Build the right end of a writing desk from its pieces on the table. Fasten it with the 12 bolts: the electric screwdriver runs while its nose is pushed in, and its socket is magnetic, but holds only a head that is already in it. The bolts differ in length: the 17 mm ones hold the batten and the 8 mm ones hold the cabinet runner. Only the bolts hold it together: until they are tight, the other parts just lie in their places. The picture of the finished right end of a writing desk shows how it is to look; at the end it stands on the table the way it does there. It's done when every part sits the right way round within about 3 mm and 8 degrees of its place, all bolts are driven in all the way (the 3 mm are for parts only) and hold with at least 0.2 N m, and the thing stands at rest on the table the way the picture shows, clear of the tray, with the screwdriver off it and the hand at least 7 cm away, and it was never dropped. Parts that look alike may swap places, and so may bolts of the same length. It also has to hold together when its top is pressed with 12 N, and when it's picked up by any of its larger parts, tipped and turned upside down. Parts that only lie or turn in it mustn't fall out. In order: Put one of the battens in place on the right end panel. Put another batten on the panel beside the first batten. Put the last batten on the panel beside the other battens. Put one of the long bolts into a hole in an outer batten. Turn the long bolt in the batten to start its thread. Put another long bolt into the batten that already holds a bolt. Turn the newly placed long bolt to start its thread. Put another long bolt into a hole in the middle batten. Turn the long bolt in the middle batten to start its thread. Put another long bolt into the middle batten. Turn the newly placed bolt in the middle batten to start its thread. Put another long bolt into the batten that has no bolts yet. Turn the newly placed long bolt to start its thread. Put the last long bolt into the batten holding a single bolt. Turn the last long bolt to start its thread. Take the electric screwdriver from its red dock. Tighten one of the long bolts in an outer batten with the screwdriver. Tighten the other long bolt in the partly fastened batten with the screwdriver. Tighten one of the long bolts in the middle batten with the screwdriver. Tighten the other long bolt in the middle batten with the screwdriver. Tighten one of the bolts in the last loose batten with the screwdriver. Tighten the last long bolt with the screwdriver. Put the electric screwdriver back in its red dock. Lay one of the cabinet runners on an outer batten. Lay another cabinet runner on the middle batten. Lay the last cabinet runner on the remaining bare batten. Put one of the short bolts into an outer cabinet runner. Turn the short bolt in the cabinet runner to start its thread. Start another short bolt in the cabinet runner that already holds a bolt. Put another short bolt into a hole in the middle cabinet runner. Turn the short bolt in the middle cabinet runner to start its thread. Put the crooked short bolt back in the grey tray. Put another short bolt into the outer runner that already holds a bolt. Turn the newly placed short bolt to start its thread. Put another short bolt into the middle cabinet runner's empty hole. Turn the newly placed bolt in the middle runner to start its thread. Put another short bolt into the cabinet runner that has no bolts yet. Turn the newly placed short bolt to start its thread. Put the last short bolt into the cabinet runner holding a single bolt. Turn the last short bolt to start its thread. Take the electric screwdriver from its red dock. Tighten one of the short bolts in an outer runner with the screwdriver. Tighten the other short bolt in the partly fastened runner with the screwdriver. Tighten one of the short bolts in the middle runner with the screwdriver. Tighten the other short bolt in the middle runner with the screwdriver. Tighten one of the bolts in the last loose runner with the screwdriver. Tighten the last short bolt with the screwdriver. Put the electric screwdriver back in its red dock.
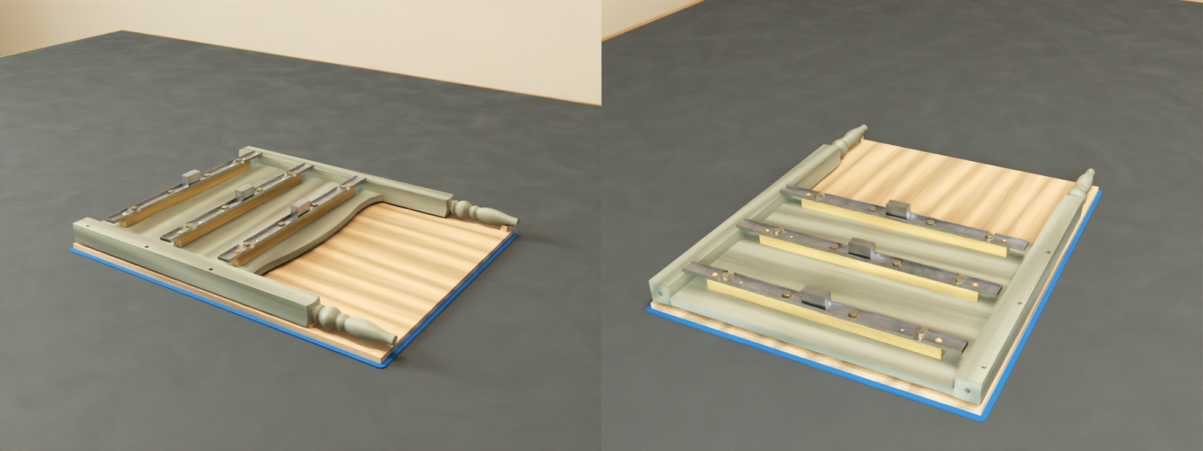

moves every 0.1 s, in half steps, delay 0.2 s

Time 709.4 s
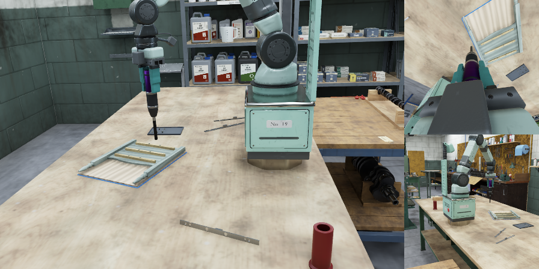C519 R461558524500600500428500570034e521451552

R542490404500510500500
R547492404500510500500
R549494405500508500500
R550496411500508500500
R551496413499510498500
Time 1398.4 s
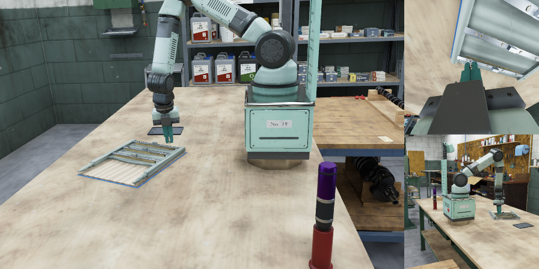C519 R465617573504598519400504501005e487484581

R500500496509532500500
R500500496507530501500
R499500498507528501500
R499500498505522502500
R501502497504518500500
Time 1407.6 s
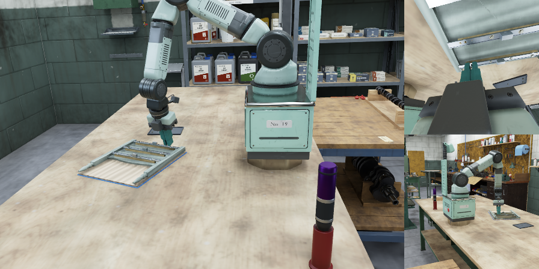C519 R465619572513596527411500545005e483487574

R502504508
hold
R499502503
R499504503
hold
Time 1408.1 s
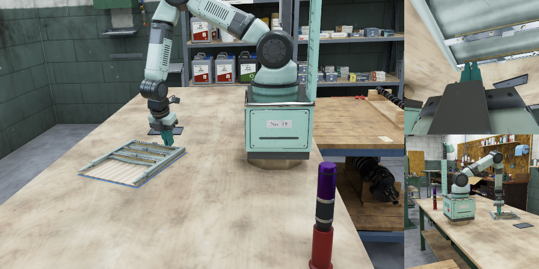C519 R465620573513596527411500545005e482488575

R500500500
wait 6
R501502497
hold
R500504500
hold
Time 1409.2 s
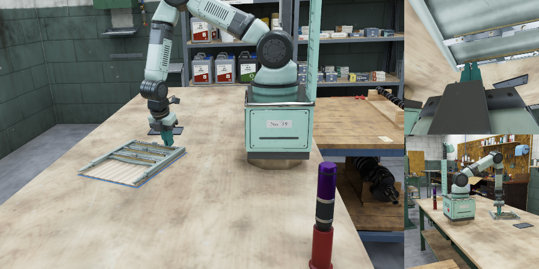C519 R465620573513596527411500545005e482488574

R500502500
R499502498
hold
R500504500
hold
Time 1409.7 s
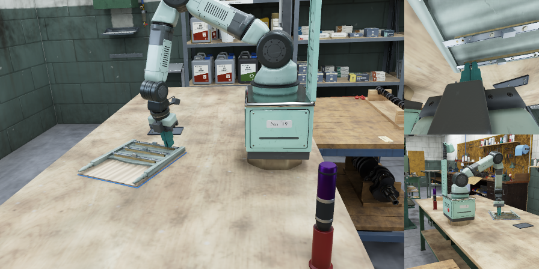C519 R465621573513595527411500545005e482489574

R500500500
hold
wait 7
R502500499
R505498497
R507498496
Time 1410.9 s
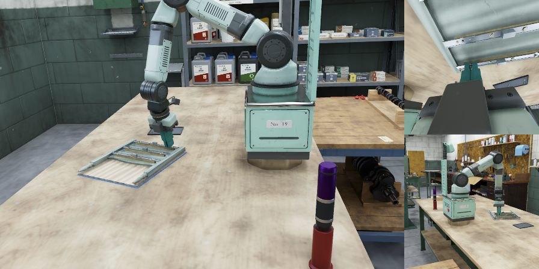C519 R465621573513596527411500545005e482489574

hold
hold
R500502500
R500504500
R500504500
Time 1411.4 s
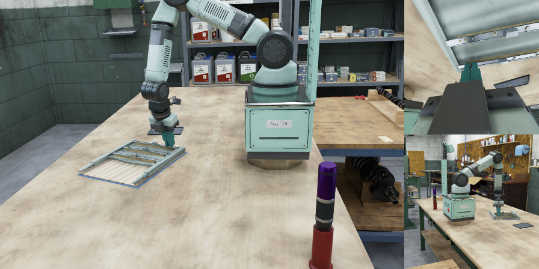C519 R466621573513596527411500545005e482488574

R500504500
R500504500
hold
R500502500
R500502500
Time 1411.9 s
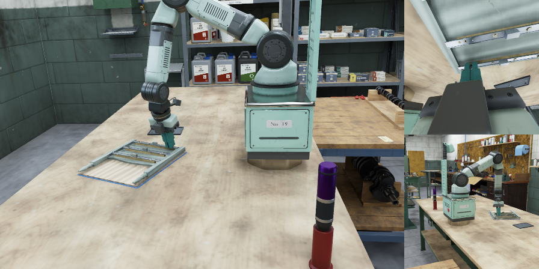C519 R466622573513596527411500545005e481489573

R500502500
R500502500
hold
R500502500
R500500500
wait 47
R500500500500500500514
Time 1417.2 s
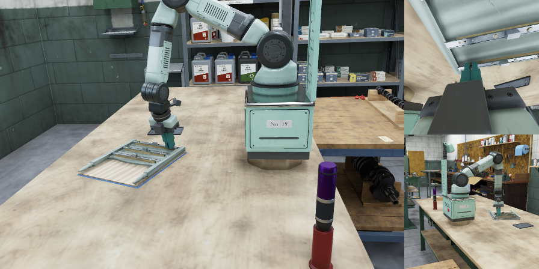C519 R466622573513596527411500545005e481489573

R500500500500500500509
hold
hold
hold
hold
hold
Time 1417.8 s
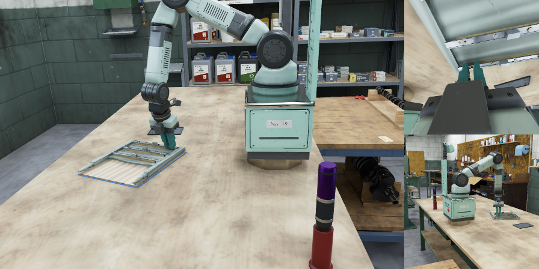C519 R466622573513596527411500545014e481489573

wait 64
R500500500496502502505
R500498500491502504500
R500498500486500507500
R500498500478498511500
R499498503473494513500
R501496502473478513500
R500498500478458509500
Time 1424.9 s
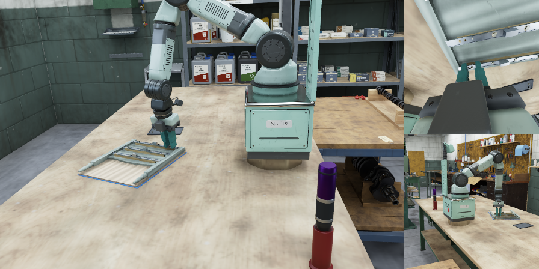C519 R466622573507599514411500545019e485486582

R500498500487436504500
R503500501494416501500
R503500501497406499500
R501500502498402501500
R498500501500400500500
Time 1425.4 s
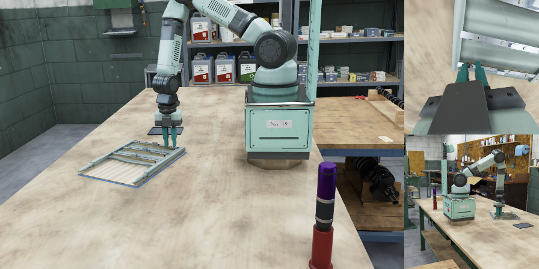C519 R466621573500600500401500483019e490487594

R499500498500400500500
R499500498500398500500e510516531
R500500500500404500500
R501502502500408500500
R501504502500416500500
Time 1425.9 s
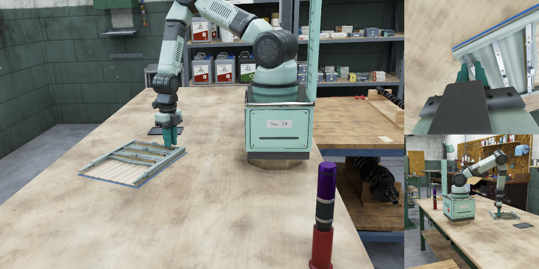C519 R466621573500600500454500411019e492491602

R499502498500436500500
R500502500500460500500
R501502502500482500500
R500500500500496500500
hold
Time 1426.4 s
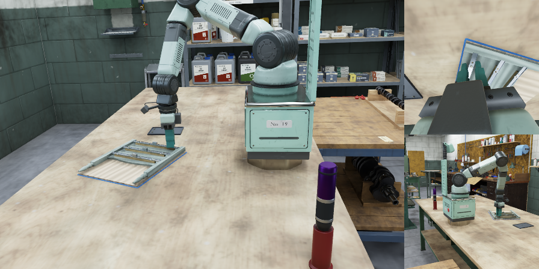C519 R466622573500600500503500400019e493493604

hold
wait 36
R501502502
hold
hold
hold
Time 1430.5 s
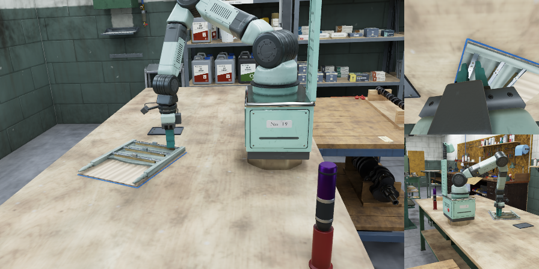C519 R466622573500600500504500400019e493493604

hold
hold
hold
hold
hold
R500498500
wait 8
R500500500500500500497
hold
hold
hold
R500500500500500500497
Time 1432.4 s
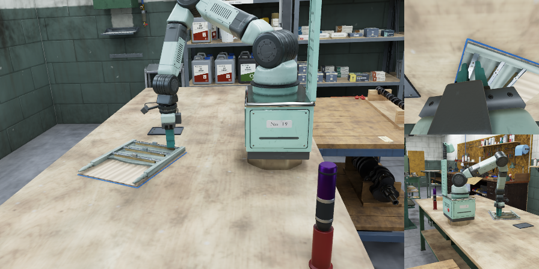C519 R466622573500600500504500400016e493492604

hold
R500500500500500500497
hold
R500500500500500500497
hold
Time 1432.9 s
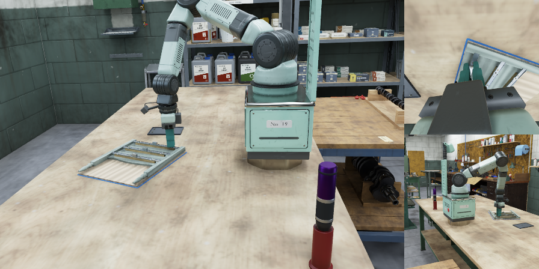C519 R466622573500600500504500400005e493492604

R500500500500500500497
hold
hold
R500500500500500500507
hold
hold
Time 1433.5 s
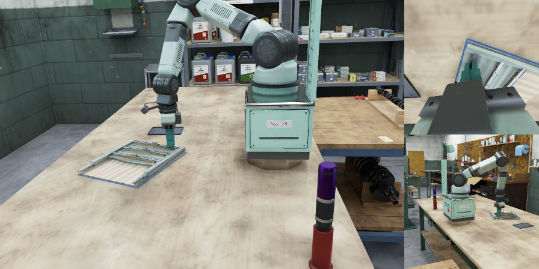C519 R466622573500600500504500400005e493492604

hold
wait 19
R500500500500510500500
R500502500500526500500
R500502500500550500500
R500504500500572500500
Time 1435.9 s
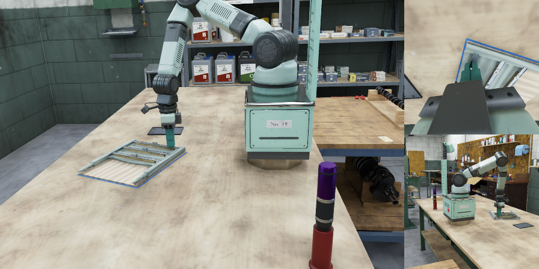C519 R466622573500600500495500400005e493492604

R500502500500586500500
R500500500500594500500
R500502500500596500500
R500502500500596500500
R500502500502594499500
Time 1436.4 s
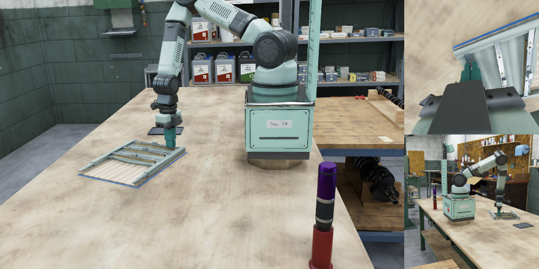C519 R466622573500600500425500434005e491489598

R500502500502596499500
R500502500500596500500
R500502500500592500500
R500502500500584500500
R500502500500564500500
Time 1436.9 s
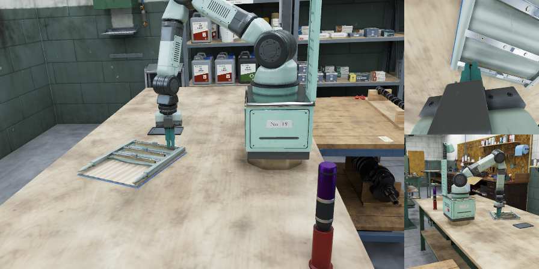C519 R466622573500600500403500523005e488486589

R500502500500540500500
R500502500500518500500
hold
hold
hold
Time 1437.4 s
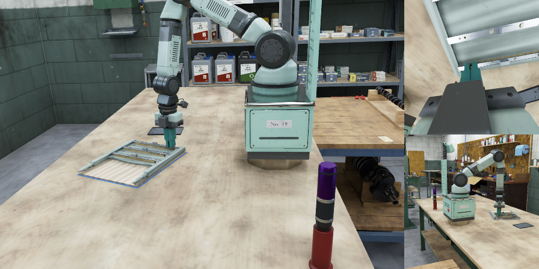C519 R466622573500600500412500547005e487485585

Re490498471
hold
hold
hold
hold
hold
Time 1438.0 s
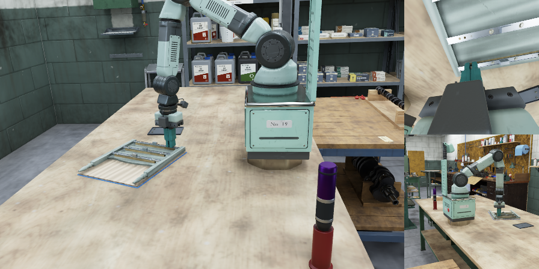C519 R466622573500600500412500547005e486484581

hold
R500502500500500500500
R500504500500512500500
R500502500500530500500
R500502500500554500500
R500502500499572498500
R500502500499586498500
R500502500500592500500
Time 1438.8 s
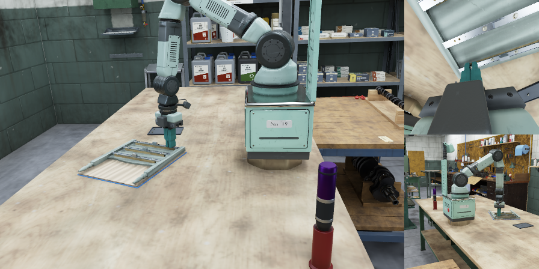C519 R466622573500600500435500576005e486484578

R500504500500594500500
R500502500500594500500
R500502500500592500500
R500502500500592500500
R500502500500594500500
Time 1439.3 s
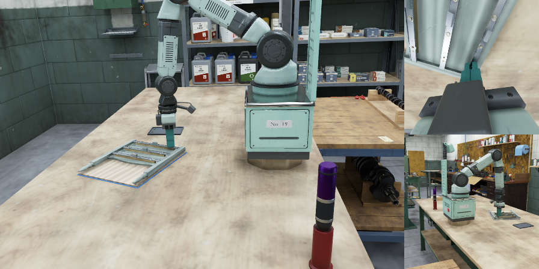C519 R466622573500600500509500600005e485484573

R500502500500594500500
R500502500500594500500
R500502500500594500500
R500502500500594500500
R500502500500594500500
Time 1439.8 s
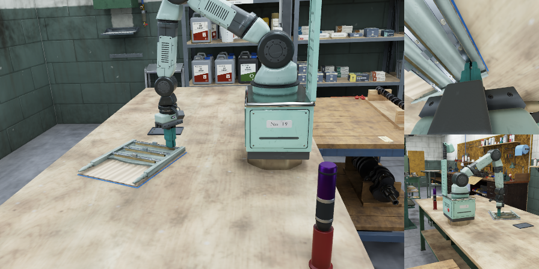C519 R466622573500600500583500556005e484484569

R500502500500594500500
R500502500500592500500
R500504500500594500500
R500502500500594500500
R500502500500594500500
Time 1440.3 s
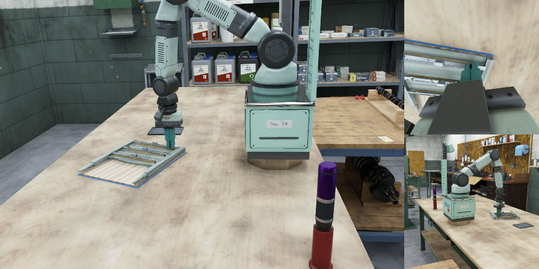C519 R466622573500600500593500464005e483484565

R500502500500592500500
R500502500500592500500
R500502500500586500500
R500502500500568500500
R500502500500544500500
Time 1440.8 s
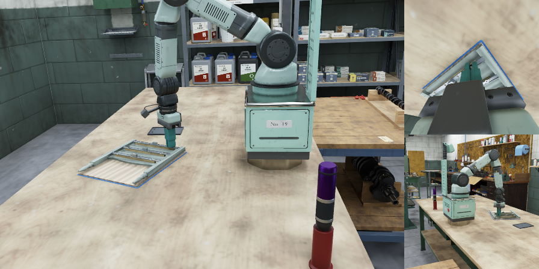C519 R466622573500600500541499409005e482485559

R500502500500524500500
hold
hold
hold
Re497506479
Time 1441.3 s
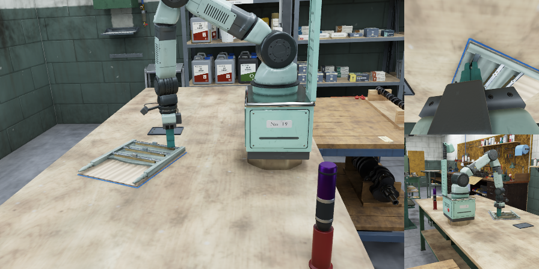C519 R466622573500600499512499401005e482485557

R500502500500500500500
hold
hold
hold
hold
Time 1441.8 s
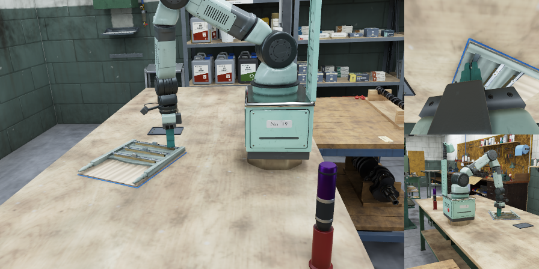C519 R466622573500600499511499401005e482486554

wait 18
R500502500500498500504
hold
hold
R500500500
hold
R500498500
hold
hold
hold
hold
hold
hold
hold
hold
hold
hold
hold
hold
R498498501500500500514
R498498501500500500509
hold
hold
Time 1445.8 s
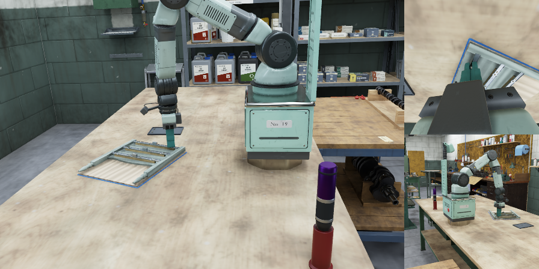C519 R466622573500600499512499401019e482486554

hold
hold
hold
hold
hold
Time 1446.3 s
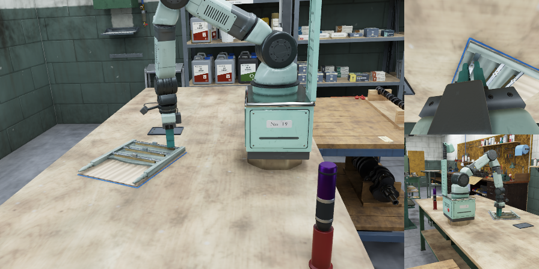C519 R466622573500600499512499401014e482486554

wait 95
R500498500
R501488502
R501478502500496500500
R500478500500482500500
R500484500500468500500
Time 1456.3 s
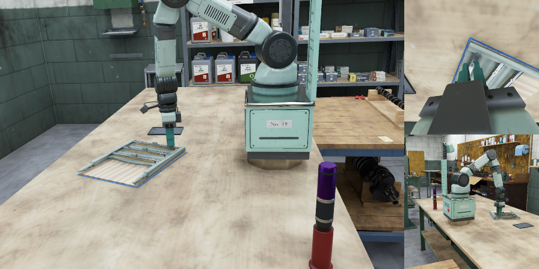C519 R466619574500600500513500401014e483484553

R499484503500454500500
R499484507500444500500
R498486510500438500500
R496486511500436500500
R497488512502436499500
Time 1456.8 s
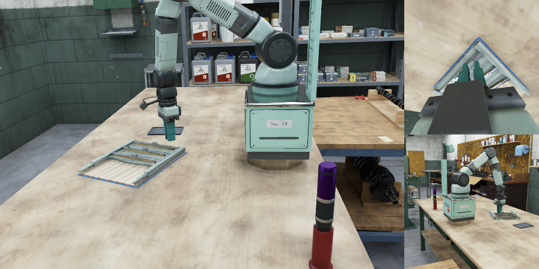C519 R465615575500600500560500420014e486480556

R499488516502436499500
R497490517500436500500
R497490517500436500500
R498490519502438499500
R497492521502436499500
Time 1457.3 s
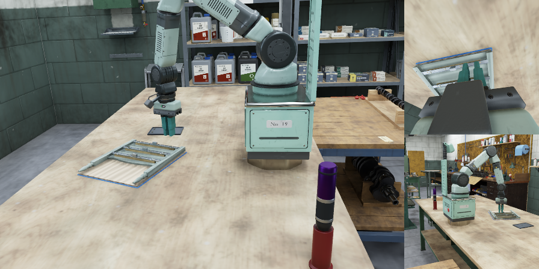C519 R465612579500600501593500463014e488477561

R495492522502434499500
R496492520500436500500
R497492521501438502500
R496494524503436501500
R496494524503436501500
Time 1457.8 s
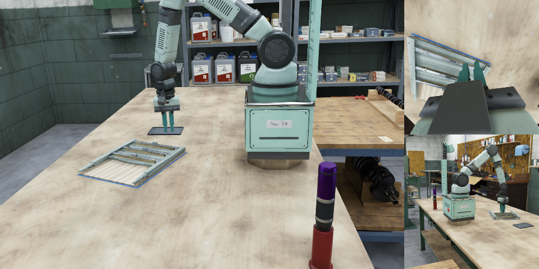C519 R464609585499600502596500528014e490475569

R496494524503438501500
R495496527503436501500
R495496527503436501503
R494494529502436504500
R493494532502436504500
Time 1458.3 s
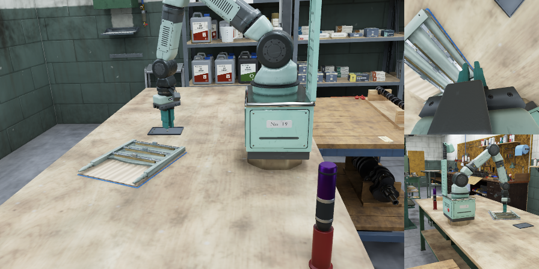C519 R463608592497600503567500574014e493474577

R494496534502436504495
R494498534502436504500
R493498537503436505500
R494498538501436506505
R495500540499436507500
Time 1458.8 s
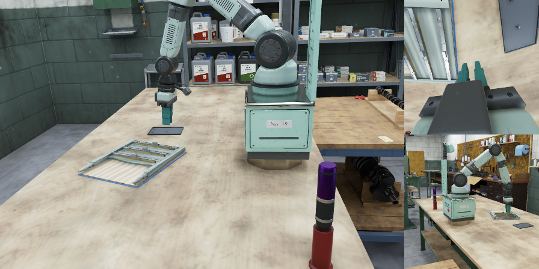C519 R461607601491600502513500599017e498474590

R494500543498436510500
R491502546498436510500
R489504550496438511500
R490508554495440512500
R492508562493442512500
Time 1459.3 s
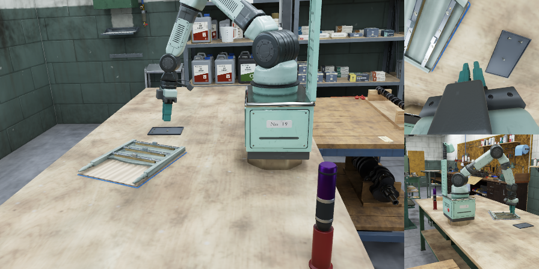C519 R458608613485599492455500589012e510480613

R489512565488448512503
R490516561486456513500
R491520555486468513500
R493520550488480512497
R496520538489492510500
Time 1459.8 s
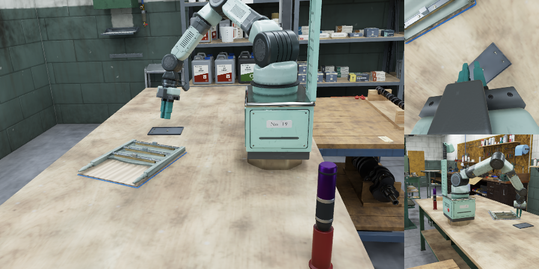C519 R456611629481595474421501561015e527500636

R496520524490498507500
R495518513492500506500
R497516508494500505500
R499512503497502504500
R501508502498502501500
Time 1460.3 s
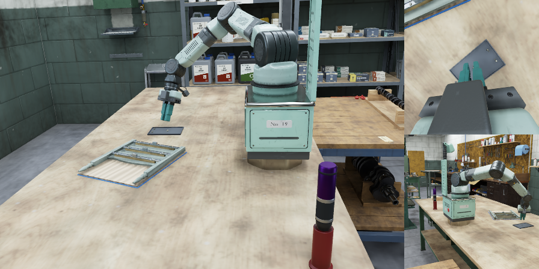C519 R454616635476591465418500558011e532513642

R501504502498502501500
hold
hold
hold
hold
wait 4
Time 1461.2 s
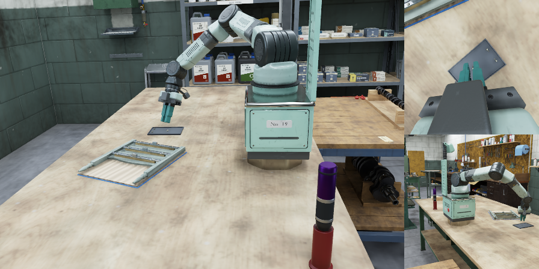C519 R455617635474590465419500559011e533514643

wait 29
R504504503498500501500
R507510505495500504503
R508510507489502510500
R505510506484502512497
R504508503481502516495
R503508501477504518500e553570517
R503506501476506519500
